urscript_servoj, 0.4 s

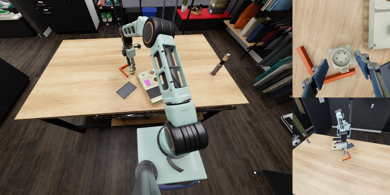R joints -7 60 22 59 -21 64 -92, 649 195 831, -1 0 -100, -86 -50 1, 67. Torso joints 307. Base. Camera -13 129 1427, 50 -5 -87, -9 -100 0
servoj([-0.1208, 1.0475, 0.3856, 1.0355, -0.3708, 1.1235, -1.6089])
rq_move(131)
set_torso([0.307])
set_base([0.000, 0.000, 0.0000])

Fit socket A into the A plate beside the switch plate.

servoj([-0.1237, 1.0667, 0.3807, 1.0409, -0.3749, 1.0994, -1.6028])
rq_move(142)
